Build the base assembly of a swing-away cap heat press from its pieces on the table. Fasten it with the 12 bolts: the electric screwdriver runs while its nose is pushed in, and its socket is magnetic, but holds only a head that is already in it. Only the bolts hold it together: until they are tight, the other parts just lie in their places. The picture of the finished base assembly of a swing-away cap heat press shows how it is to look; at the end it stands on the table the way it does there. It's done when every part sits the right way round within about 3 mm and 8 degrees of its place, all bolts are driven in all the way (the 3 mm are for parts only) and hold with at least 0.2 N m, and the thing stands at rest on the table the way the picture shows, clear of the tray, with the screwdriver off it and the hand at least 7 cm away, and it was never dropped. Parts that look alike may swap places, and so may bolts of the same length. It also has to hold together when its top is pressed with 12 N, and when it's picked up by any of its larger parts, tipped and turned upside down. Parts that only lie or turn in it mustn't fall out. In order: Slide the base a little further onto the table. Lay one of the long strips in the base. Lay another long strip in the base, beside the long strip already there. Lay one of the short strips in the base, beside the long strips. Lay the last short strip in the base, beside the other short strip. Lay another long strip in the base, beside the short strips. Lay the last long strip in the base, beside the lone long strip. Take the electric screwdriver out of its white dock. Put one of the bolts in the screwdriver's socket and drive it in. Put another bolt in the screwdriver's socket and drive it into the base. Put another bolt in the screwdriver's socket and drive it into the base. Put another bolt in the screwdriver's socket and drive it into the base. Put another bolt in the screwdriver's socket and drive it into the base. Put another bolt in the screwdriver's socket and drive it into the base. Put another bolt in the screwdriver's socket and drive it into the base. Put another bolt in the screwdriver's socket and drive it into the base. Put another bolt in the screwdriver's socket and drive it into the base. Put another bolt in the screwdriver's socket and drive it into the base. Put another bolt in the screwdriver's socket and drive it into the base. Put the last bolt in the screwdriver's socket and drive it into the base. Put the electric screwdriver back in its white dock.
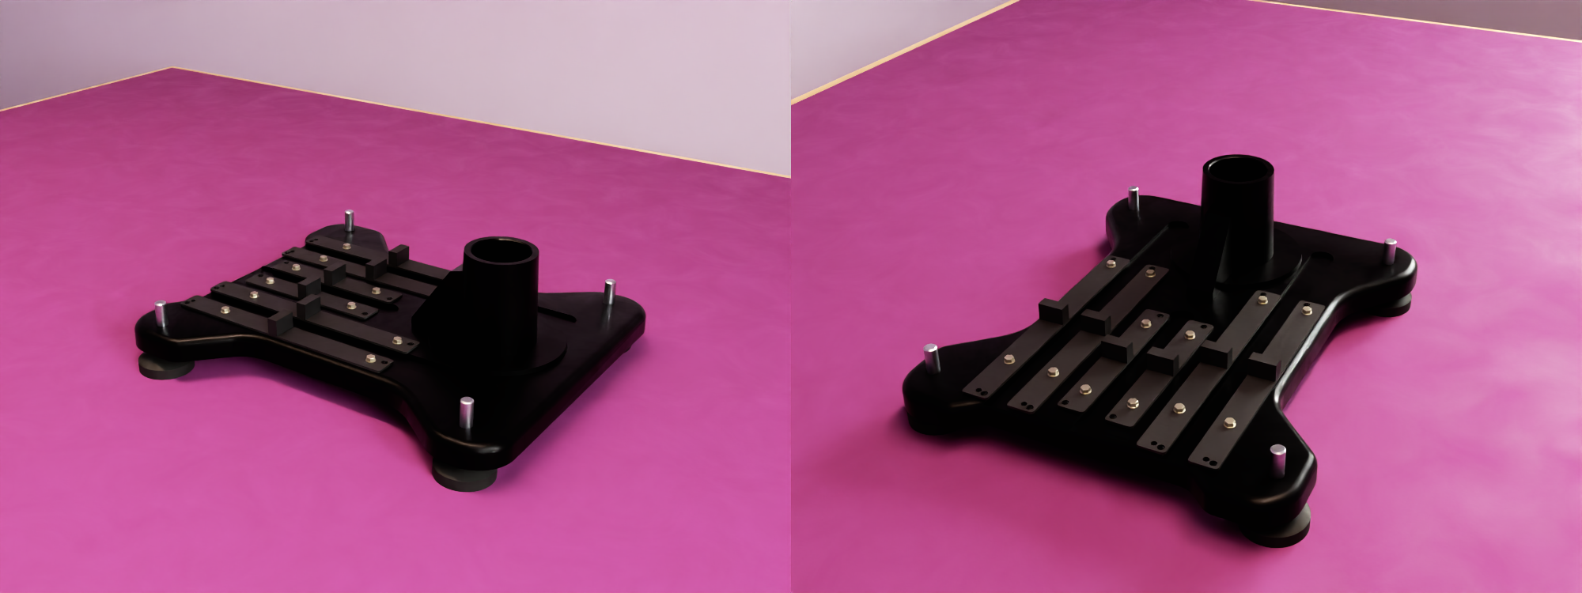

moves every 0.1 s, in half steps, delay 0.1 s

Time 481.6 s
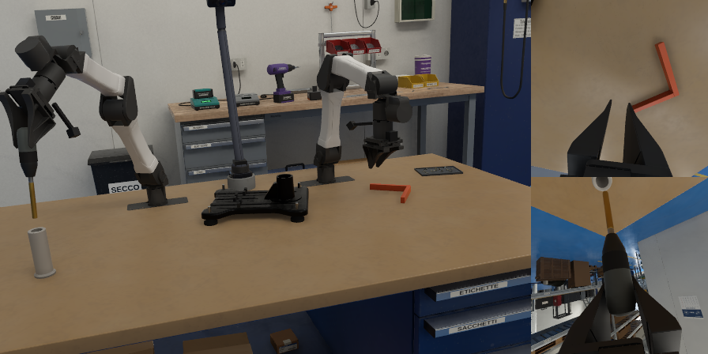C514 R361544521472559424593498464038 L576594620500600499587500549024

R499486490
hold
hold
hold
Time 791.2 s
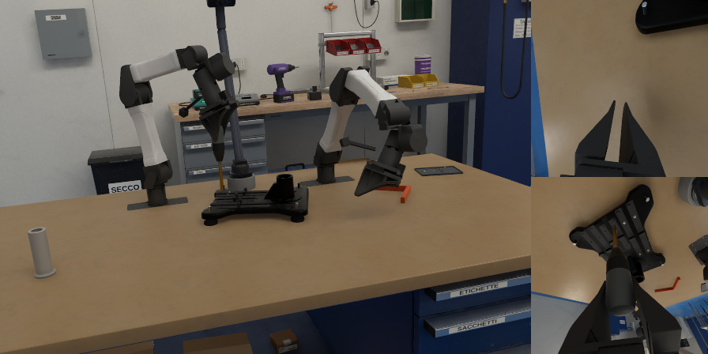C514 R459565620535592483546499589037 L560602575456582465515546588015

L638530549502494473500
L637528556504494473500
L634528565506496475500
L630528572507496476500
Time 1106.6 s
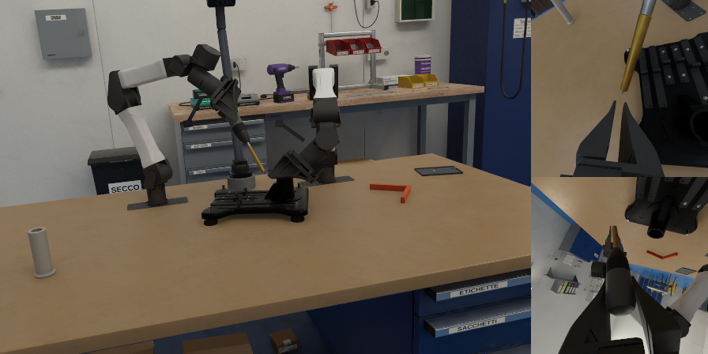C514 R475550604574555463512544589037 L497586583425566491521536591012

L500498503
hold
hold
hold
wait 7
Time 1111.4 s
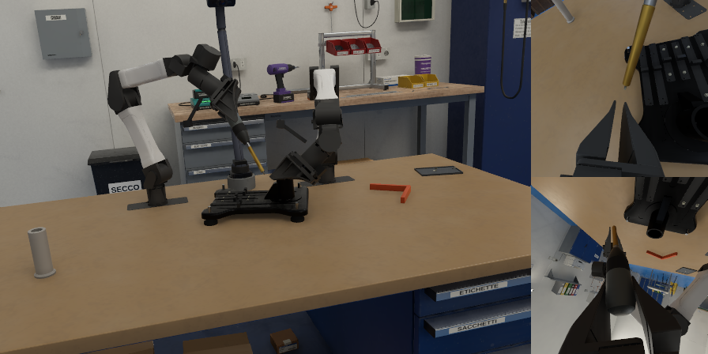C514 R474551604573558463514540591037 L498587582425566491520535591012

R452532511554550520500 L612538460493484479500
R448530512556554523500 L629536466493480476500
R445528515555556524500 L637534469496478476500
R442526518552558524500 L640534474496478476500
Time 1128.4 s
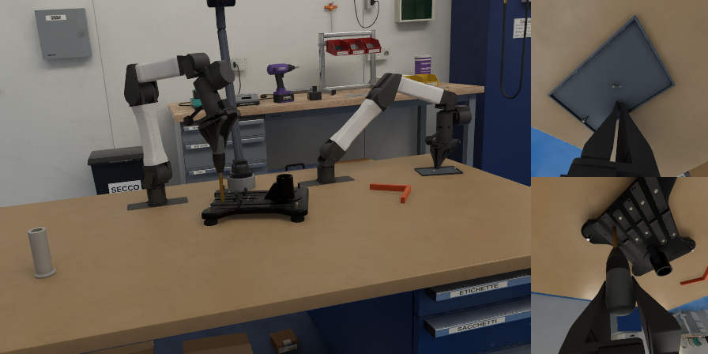C514 R460570606531592476562500579037 L654617697502600501431501573006

R497518503501500501500
R499516504
hold
hold
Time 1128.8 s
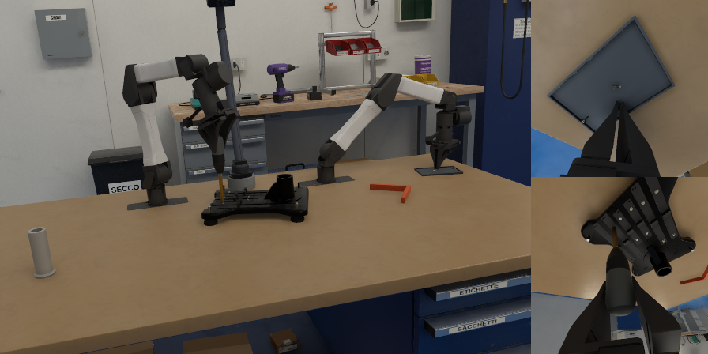C514 R459571606532591475562500579037 L654617697502600501431501572006

hold
R500514500503500506500
hold
hold
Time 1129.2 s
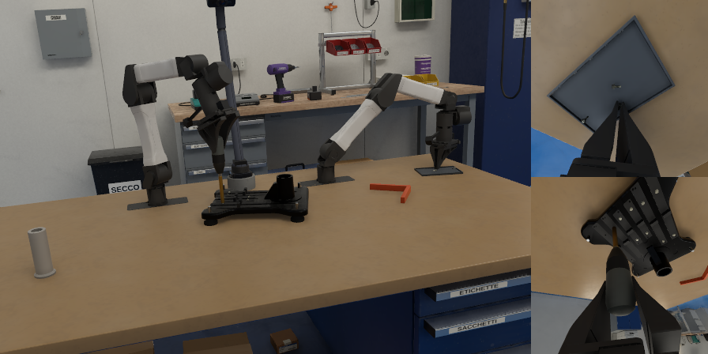C514 R460571606532591475562500579037 L654617697502600501431501572006

hold
hold
hold
hold
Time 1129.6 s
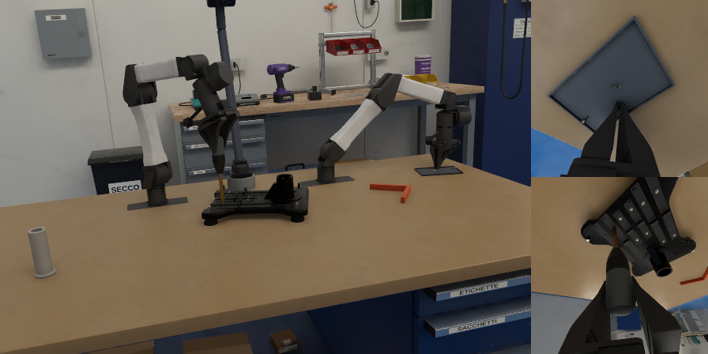C514 R460571606532592475562500579037 L654617697502600501431501572006

hold
hold
hold
hold
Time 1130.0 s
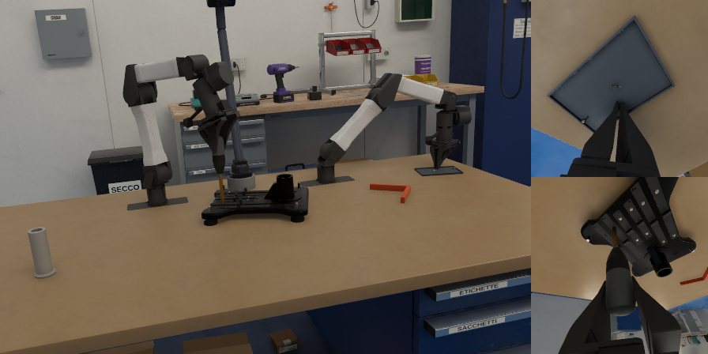C514 R460571606532592475562500579037 L654617697502600501431501572006

hold
hold
hold
R499510501503500503500
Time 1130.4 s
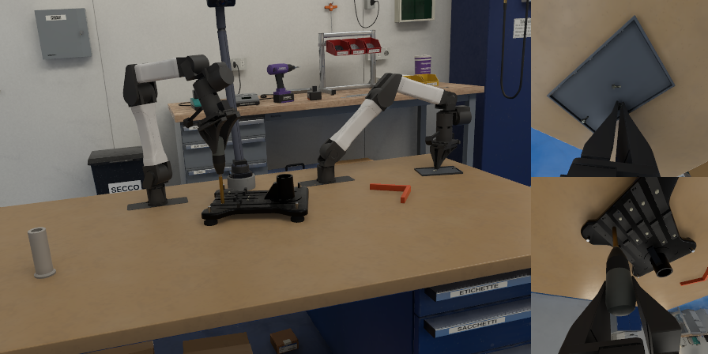C514 R460571606532592475562500579037 L654617697502600501431501572006

hold
hold
hold
hold
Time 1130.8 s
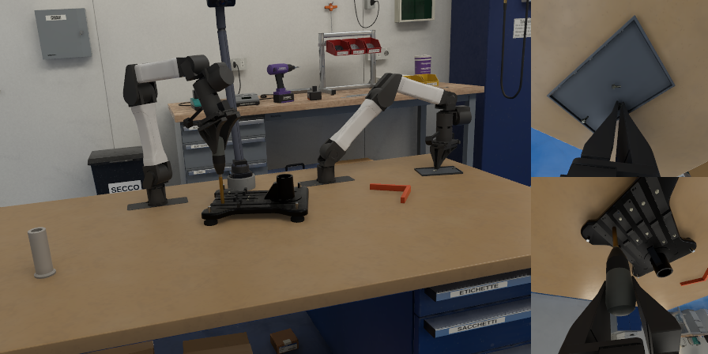C514 R460571606532592475562500579037 L654617697502600501431501572006

hold
hold
hold
hold
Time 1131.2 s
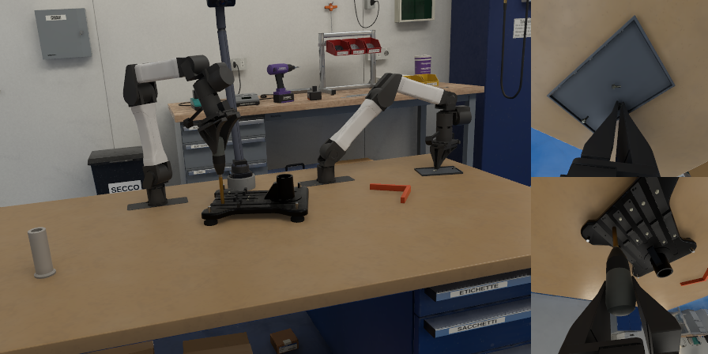C514 R460572606532592475562500579037 L654617697502600501431501572006

hold
hold
hold
hold
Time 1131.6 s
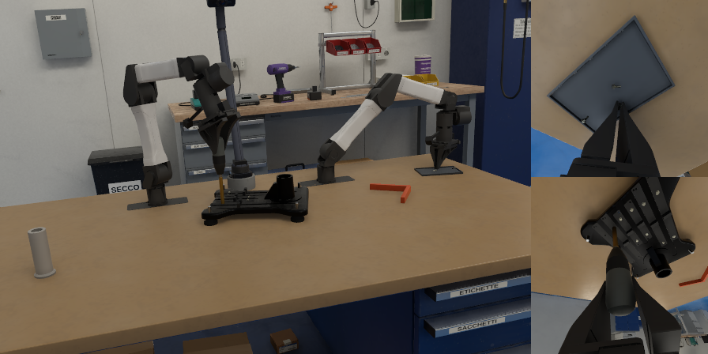C514 R460572606532592476560500580037 L654617697502600501431501572006

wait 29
R497502500 L499498499
R496486496499506501500 L494488500501500501500
R504466484492516497500 L494482497
R520448469480530486500 L499476490501498501500
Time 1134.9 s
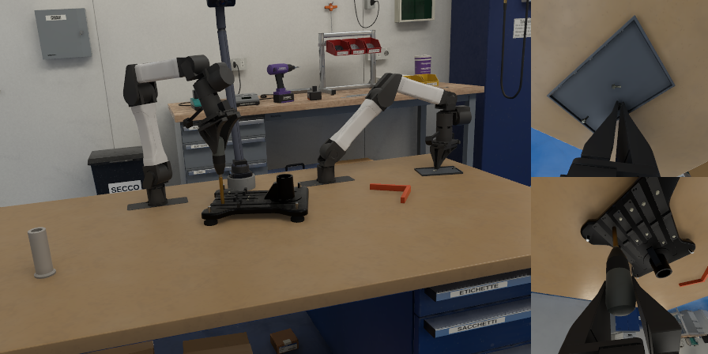C514 R460570606532592475561500579037 L654617696502600501431500573006

R537436455466544474500 L503482486501498499500
R551436447458556460500 L504500487
R560434447452562449500 L501514490
R563432450452564440500 L500516497
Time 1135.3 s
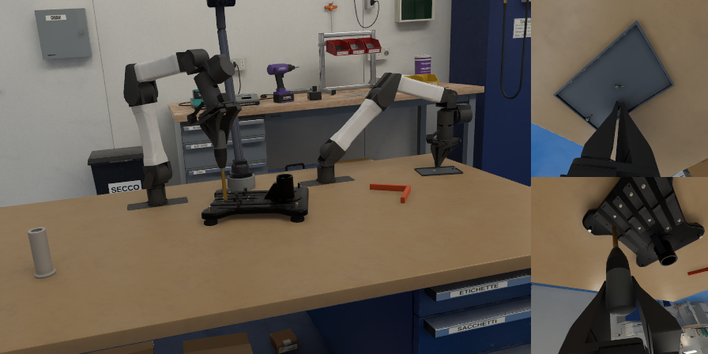C514 R463564603534586461572503569037 L654616695502600501431500573006

R564428457457562436500 L501512499501498499500
R564422462461560429500
R560416469464556426500
R554412475468552425500
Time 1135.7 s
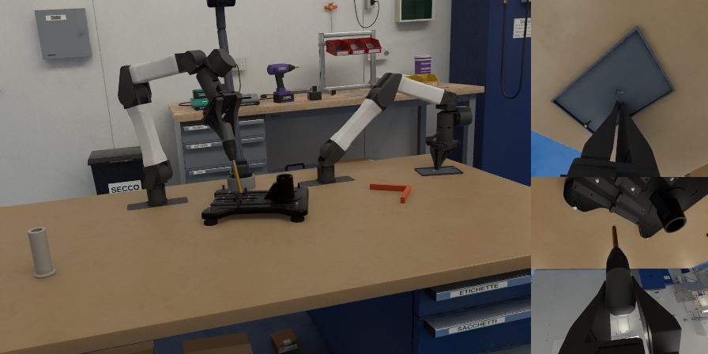C514 R469558601540569439586495551037 L653617694501600501431500573006

R547412479472546426500
R540418486478540432500
R533430493483530443500
R523448500488518459500
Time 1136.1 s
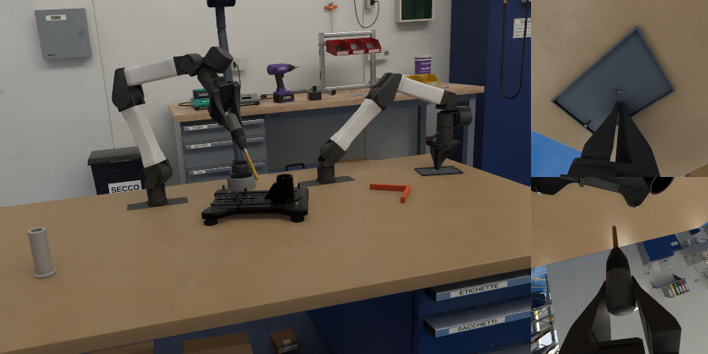C514 R474551601544552426590477537037 L653617694501600501431500573006

R516464504492508474500
R508478503494500486500
R506484500496498493500
hold
